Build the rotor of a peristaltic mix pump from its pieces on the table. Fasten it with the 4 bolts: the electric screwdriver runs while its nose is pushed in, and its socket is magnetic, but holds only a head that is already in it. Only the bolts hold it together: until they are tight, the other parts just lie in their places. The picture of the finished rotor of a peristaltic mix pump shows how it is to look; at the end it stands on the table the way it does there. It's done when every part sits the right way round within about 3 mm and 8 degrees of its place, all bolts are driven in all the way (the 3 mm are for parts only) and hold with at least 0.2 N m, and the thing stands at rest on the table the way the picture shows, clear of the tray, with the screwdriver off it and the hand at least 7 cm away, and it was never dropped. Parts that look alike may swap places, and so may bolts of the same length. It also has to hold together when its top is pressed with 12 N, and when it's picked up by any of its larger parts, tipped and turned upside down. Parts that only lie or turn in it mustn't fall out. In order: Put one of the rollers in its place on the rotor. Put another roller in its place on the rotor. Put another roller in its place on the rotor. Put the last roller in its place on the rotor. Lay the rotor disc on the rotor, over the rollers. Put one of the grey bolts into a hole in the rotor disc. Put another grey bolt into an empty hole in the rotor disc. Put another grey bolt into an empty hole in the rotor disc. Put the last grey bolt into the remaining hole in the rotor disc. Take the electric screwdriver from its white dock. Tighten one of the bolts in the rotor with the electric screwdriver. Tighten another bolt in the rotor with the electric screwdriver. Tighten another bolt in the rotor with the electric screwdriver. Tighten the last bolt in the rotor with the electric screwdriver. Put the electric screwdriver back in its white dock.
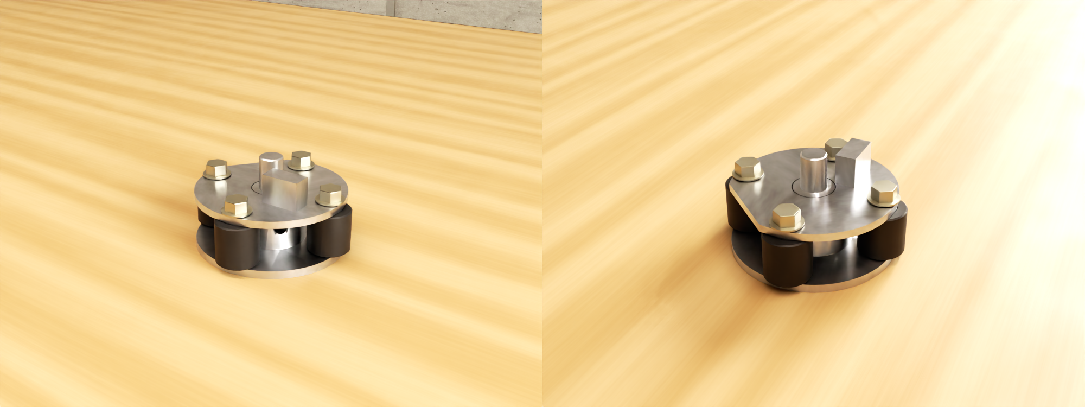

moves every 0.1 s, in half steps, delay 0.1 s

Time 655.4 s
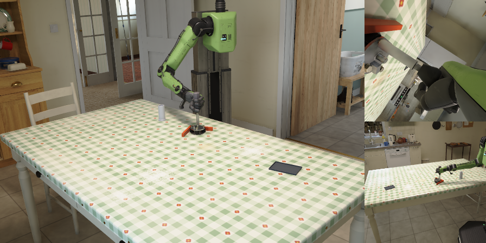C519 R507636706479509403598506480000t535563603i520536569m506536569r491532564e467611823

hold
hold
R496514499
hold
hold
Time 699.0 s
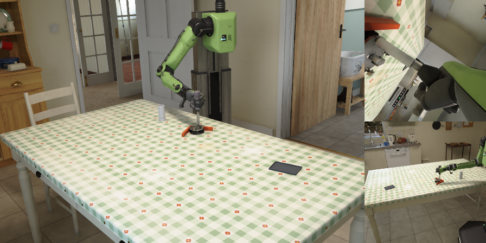C519 R508634706481508402598507482000t535563603i520536569m506536569r491532564e466610823

hold
hold
Rm500508489
hold
hold
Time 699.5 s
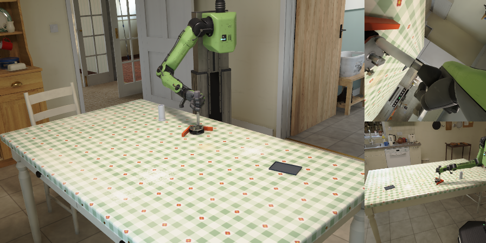C519 R508634706481508402598507482000t535563603i520536569m506536569r491532564e466610823

hold
hold
hold
hold
hold
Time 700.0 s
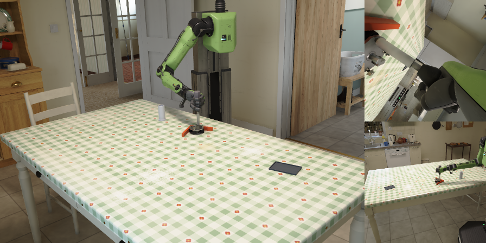C519 R508634706481508402598507482000t535563603i520536569m506536569r491532564e466610823

hold
Rr499508488
Rm499508489
hold
hold
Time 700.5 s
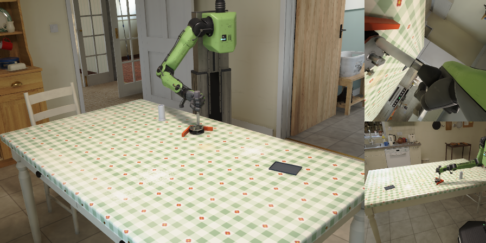C519 R508634706481508402598507482000t535563603i520536569m505536569r491532564e466610823

hold
hold
hold
Rm500508489
hold
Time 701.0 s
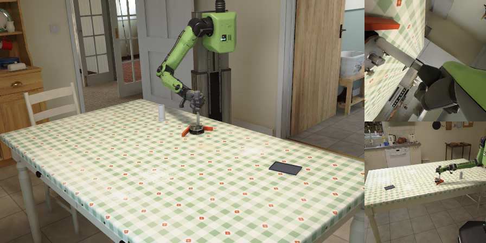C519 R508634706481508402598507482000t535563603i520536569m505536569r491532564e466610823

hold
Rm501508489
hold
hold
hold
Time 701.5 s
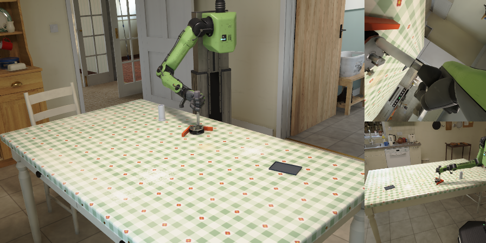C519 R508634706481508402598507482000t535563603i520536569m506536569r491532564e466610823

hold
Rr500509489
hold
hold
hold
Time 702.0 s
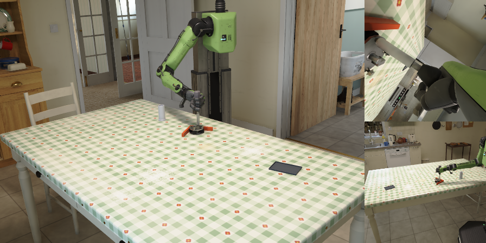C519 R508634706481508402598507482000t535563603i520536569m506536569r491532564e466610823

hold
Ri502510487
Rm500507489
hold
hold
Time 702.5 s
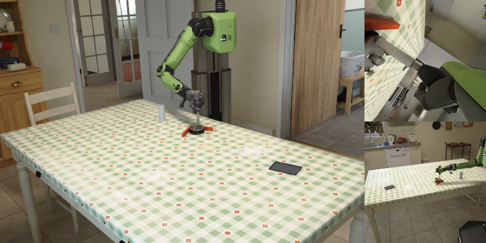C519 R508634706481508402598507482000t535563603i520536569m506536569r491532564e466610823

hold
hold
hold
hold
R501498501m499508489r499509488
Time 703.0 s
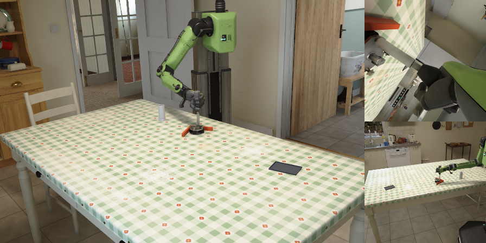C519 R508634706481508402598507482000t535563603i520536569m506536569r491532564e466610823

R503498491503504500500
R501496484503506500500
R495496482503506500500
R491496486
R490498496
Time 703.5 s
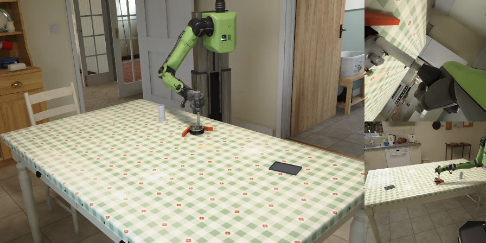C519 R507634703477509403597507477000t535563603i520536569m505536569r491532564e468612821

R492498506500496500500m500508489
R498498514500494500500
R505498518501494499500
R509496520501494499500
R508496518i501510488
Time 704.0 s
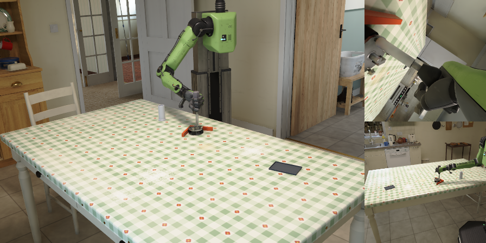C519 R506634704480508402598507480000t535563603i520536569m505536569r491532564e466610822

R503496511503498500500
R502496504
hold
hold
Rm501508489
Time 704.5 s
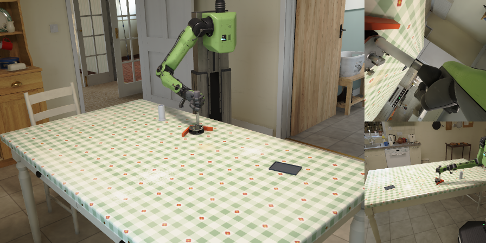C519 R508634706482508402598507482000t535563603i520537569m505536569r491532564e466610823

hold
hold
hold
hold
Rm500508489
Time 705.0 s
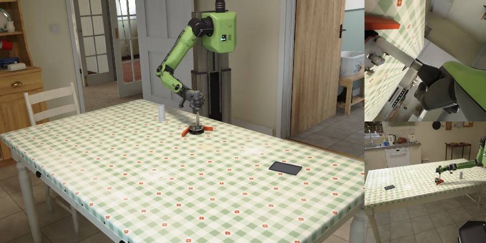C519 R508634706482508402598507482000t535563603i520537569m506536569r491532564e466610823

hold
hold
hold
hold
hold
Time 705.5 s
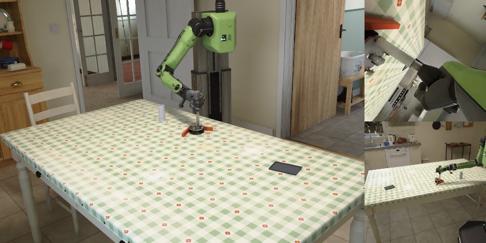C519 R508634706482508402598507482000t535563603i520537569m506536569r491532564e466610823

hold
hold
hold
Rm499508489
hold
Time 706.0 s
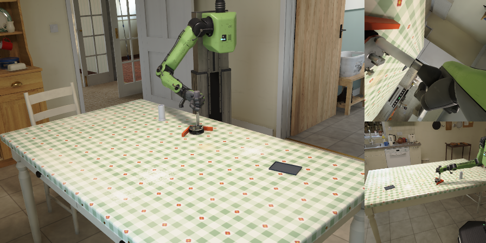C519 R508634706482508402598507482000t535563603i520537569m506536569r491532564e466610823

hold
hold
Rm500508489
hold
hold
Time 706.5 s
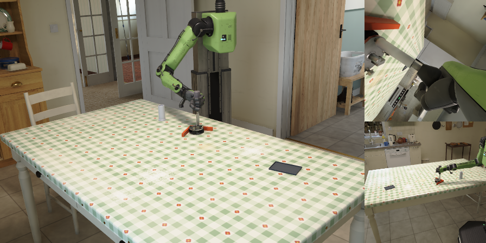C519 R508634706482508402598507482000t535563603i520537569m505536569r491532564e466610823

hold
Ri501509487
hold
hold
hold
